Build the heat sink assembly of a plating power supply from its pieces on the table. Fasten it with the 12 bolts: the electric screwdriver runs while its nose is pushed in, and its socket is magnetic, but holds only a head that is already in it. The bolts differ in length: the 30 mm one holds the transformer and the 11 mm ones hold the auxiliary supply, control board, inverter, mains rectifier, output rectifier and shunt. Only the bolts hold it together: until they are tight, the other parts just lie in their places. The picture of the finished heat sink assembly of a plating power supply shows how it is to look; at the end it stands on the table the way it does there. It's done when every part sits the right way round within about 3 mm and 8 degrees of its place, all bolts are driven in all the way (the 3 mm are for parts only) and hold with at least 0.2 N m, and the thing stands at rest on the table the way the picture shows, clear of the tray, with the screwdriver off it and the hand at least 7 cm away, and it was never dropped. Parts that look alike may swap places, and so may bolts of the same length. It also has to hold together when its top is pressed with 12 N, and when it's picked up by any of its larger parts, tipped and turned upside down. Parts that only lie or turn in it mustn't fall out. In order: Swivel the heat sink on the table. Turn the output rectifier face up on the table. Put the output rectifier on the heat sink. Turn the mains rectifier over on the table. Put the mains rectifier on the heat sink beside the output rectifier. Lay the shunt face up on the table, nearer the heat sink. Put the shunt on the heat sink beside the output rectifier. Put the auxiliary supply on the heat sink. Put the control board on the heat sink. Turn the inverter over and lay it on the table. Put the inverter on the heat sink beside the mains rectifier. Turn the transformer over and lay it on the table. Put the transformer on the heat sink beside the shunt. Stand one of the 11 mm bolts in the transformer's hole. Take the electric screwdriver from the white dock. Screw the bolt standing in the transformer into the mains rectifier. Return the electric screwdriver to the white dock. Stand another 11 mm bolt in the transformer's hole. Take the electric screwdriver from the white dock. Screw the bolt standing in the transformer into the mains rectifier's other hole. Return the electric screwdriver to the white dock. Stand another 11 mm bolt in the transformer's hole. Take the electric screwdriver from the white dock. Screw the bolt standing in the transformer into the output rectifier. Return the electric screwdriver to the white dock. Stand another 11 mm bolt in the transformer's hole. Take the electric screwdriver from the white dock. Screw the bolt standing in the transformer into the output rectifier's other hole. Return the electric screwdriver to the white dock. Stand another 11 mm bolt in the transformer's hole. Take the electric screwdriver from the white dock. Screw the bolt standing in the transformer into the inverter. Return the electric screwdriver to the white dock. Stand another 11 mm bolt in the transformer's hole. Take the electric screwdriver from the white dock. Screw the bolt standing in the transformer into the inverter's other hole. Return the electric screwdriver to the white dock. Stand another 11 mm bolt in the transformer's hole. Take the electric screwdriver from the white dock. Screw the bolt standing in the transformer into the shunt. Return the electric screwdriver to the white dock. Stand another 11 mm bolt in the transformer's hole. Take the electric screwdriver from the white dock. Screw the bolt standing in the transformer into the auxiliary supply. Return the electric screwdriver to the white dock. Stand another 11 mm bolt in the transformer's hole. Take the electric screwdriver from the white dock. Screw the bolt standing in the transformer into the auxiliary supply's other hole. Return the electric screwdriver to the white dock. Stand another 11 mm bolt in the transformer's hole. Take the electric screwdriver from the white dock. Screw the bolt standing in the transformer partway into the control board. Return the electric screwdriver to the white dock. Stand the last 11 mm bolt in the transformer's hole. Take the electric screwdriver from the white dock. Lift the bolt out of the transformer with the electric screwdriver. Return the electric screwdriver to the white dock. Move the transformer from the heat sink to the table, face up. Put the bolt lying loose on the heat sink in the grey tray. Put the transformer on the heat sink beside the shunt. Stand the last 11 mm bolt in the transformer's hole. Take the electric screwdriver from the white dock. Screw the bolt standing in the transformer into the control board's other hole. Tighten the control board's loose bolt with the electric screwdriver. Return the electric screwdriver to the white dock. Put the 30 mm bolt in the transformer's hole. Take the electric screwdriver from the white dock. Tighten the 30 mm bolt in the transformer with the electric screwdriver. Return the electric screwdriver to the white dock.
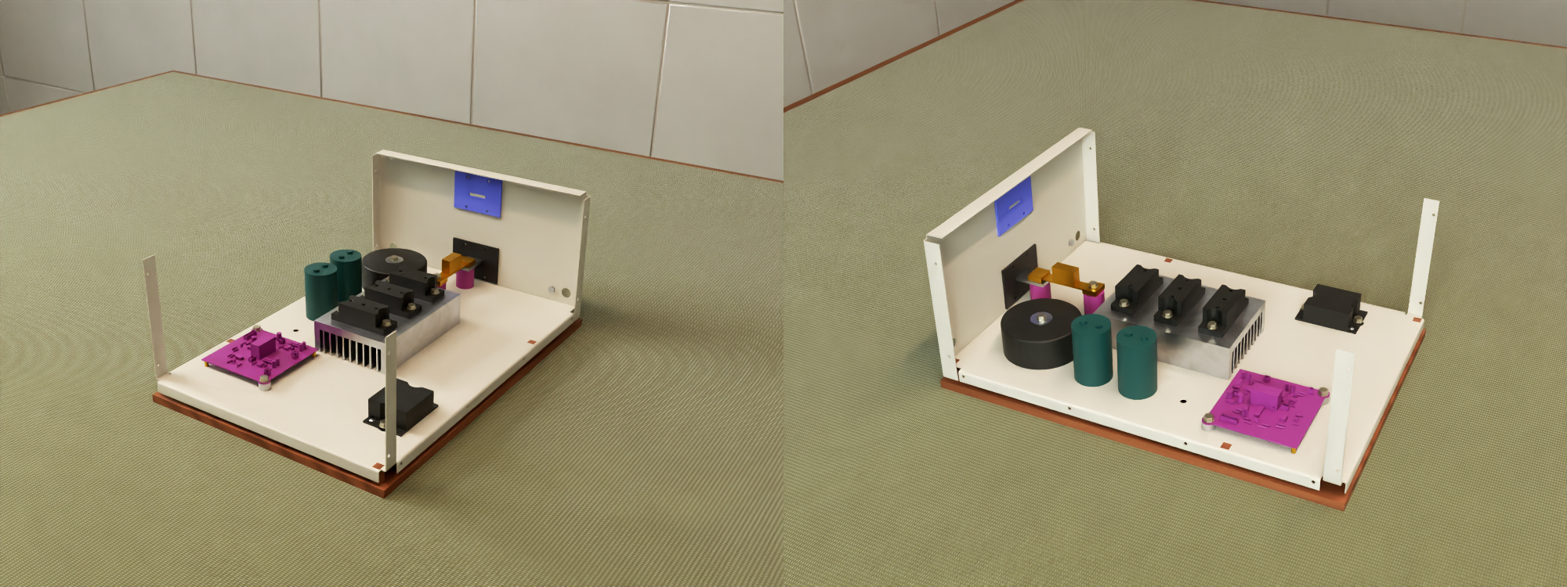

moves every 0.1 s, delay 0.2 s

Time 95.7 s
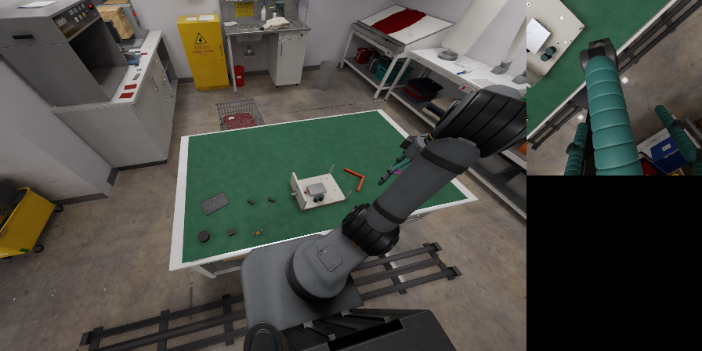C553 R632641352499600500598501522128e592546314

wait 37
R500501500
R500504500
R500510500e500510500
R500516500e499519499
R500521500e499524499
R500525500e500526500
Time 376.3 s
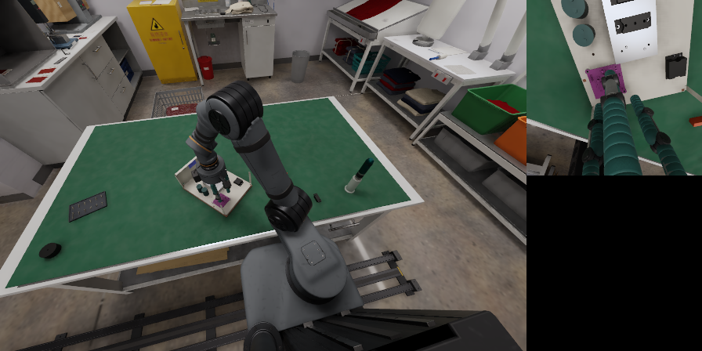C553 R457667354501600499504501600050e489550331

R546495503
R547495503
R547495504
R546495504
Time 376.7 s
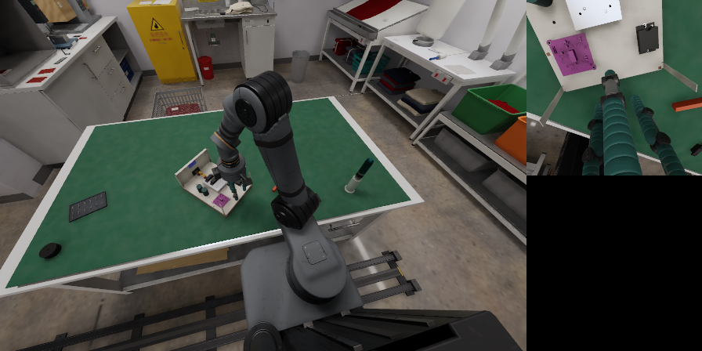C553 R476665355500600499504501600050e503545330

R542496503
R536497503
R526498502
R516499501
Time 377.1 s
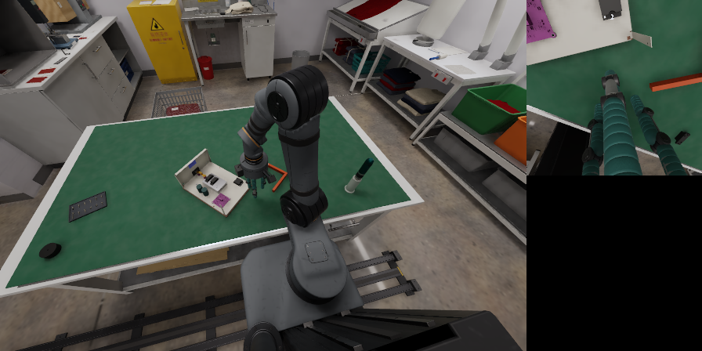C553 R496663357500600499504501600050e518542329

R508500500
hold
hold
hold
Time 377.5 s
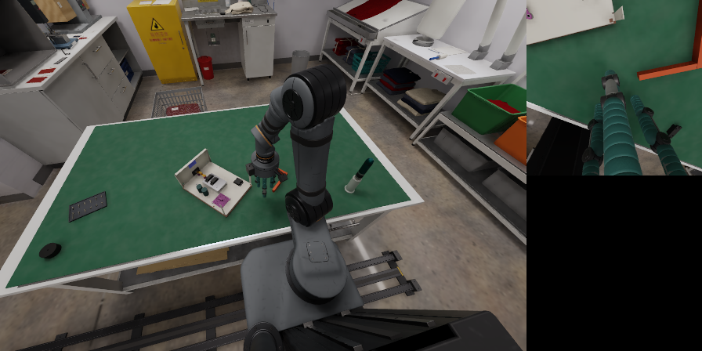C553 R504662357500600499505501600050e524541328

hold
B500505500
B500517500
B500533500
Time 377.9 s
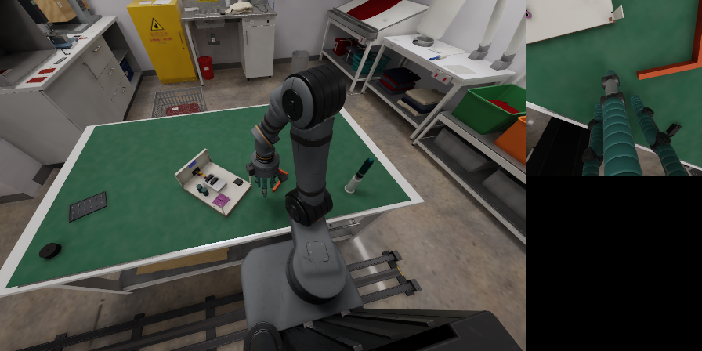C553 R504662357501600499505501600050e523541328

B500546500
B500553500
B501553500
B501547500
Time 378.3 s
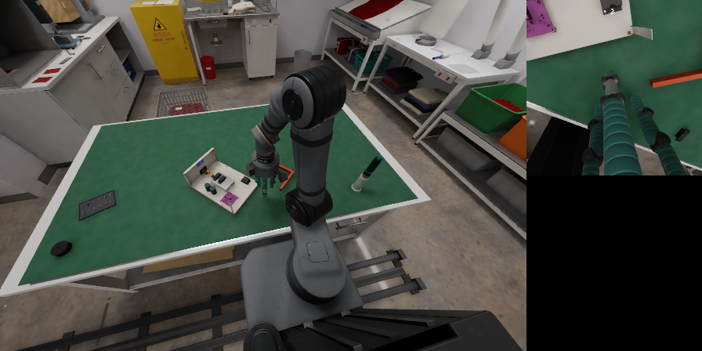C553 R504662357500600499505501600050e523541328

B500535500
B500520500
hold
hold
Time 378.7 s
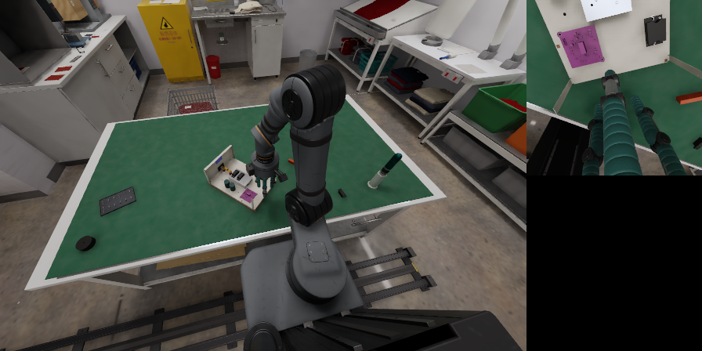C553 R505662357501600499505501600050e524541328

hold
hold
hold
hold
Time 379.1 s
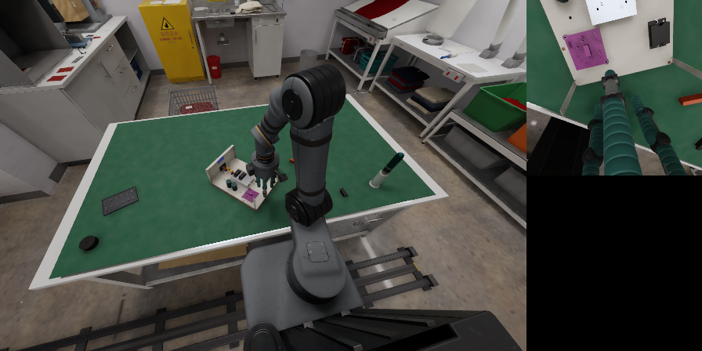C553 R504662357501600499505501600050e523541328

hold
hold
hold
hold
hold
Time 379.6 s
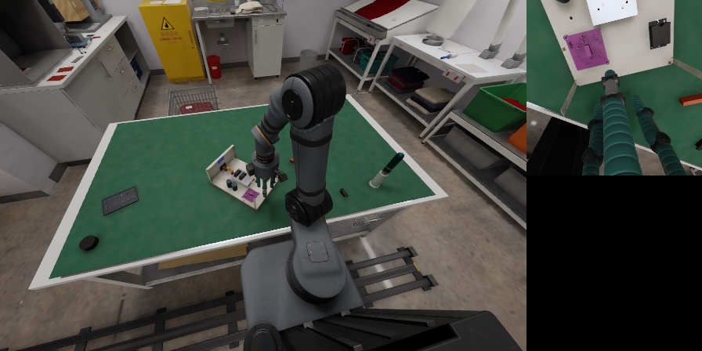C553 R504662357501600499505501600050e523541328

hold
R500500500500500500529
R505500500500501500500
R511500501500502500500
R522500502500505500500
R532501503500507500500
R541501503500509500500e532500500
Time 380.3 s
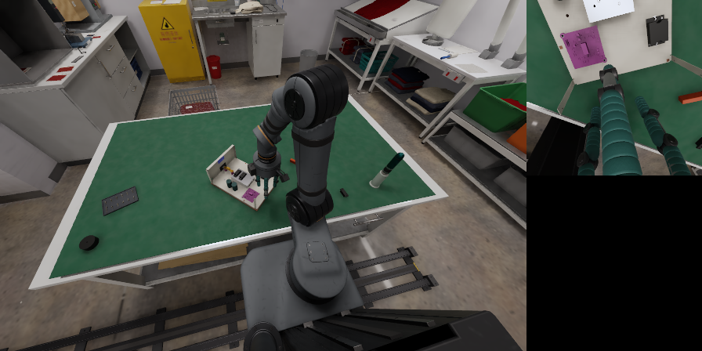C553 R507662357501600499506501600071e525541328

R546501504500510500500e539501500
R549501503500510500500e539501498
R549501503500510500500
R549501503500510500500e536502497
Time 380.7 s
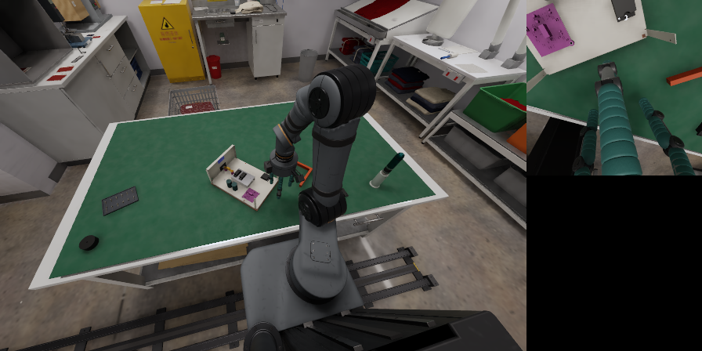C553 R523663359501600499519501598080e538541328

R549502503500511500500e537504496
R549501503500511500500e535504495
R548500503500510500500
R548500504501510499500
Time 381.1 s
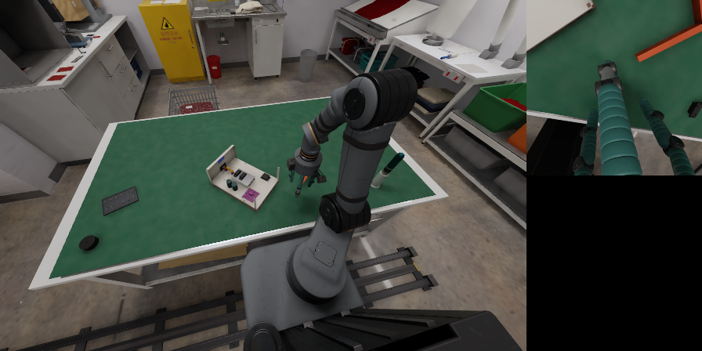C553 R545663360500600499534501594079e554542326

R549500505501511499500
R549500504500511500500
R549501503500511500500
R548501503500510499500
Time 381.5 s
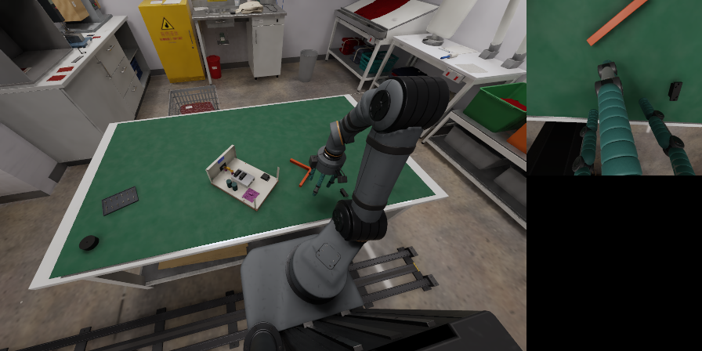C553 R566663362499600499549501587079e566544325

R548501503500510499500
R545501503501510499500
R540501503501509499500
R529500503500506499500
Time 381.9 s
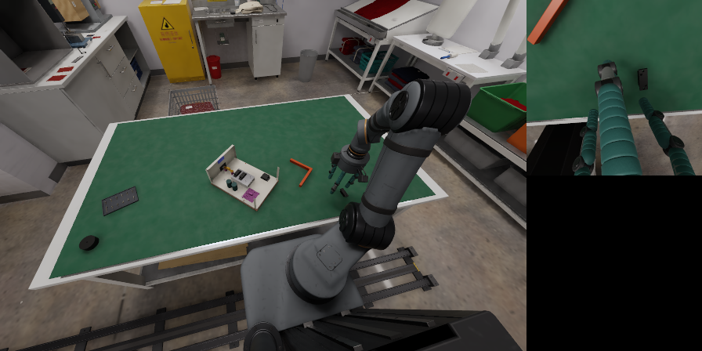C553 R585664363499600499560502580079e577546326

R519500502500504499500
R510500501
hold
R500500501
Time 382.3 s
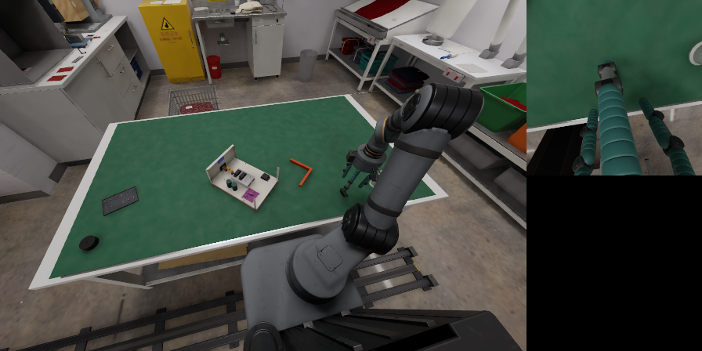C553 R601664365498600499570501572079e585548327

hold
hold
hold
hold
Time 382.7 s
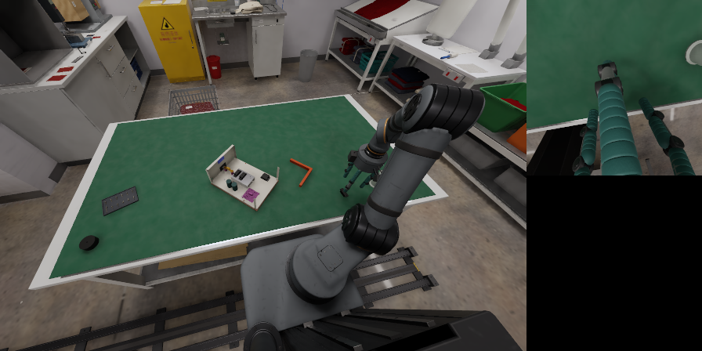C553 R602664365499600500570501571080e585549327

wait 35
R500500500500500500492
R499501499500503500500
R497503499500506500500
R494507499500512500500
R492511498500518500500
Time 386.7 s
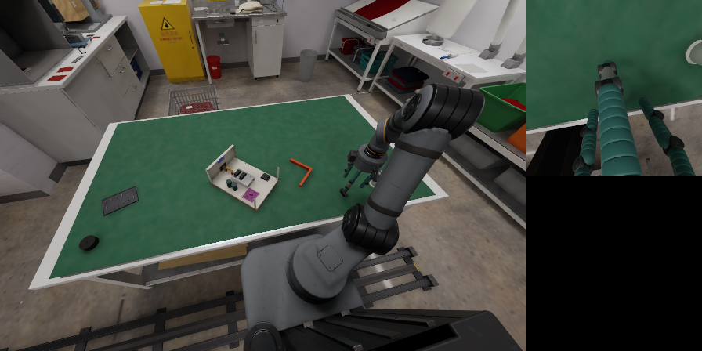C553 R601664365499600500571501570079e585548327

R491512497500522499500
R490512496500522499500
R491509497500517500500
R495506498500512500500
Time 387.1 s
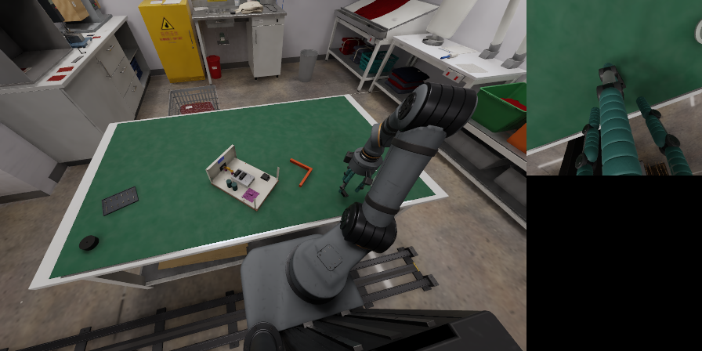C553 R598668364500600500587500550072e583549329

R498503500500506500500
R499502500
hold
hold
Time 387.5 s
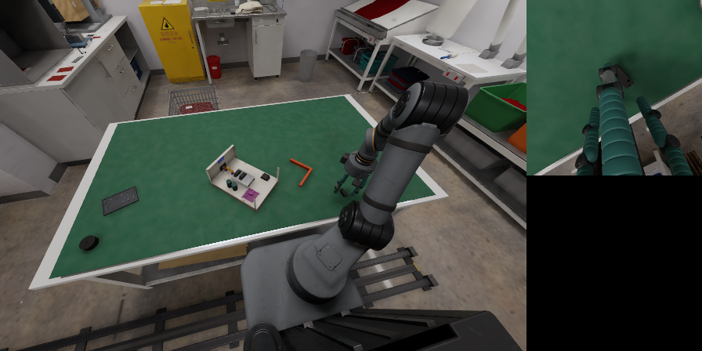C553 R596671363500600500595500533071e582549331

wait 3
R500501500
R500505500
R500510499
R500514499
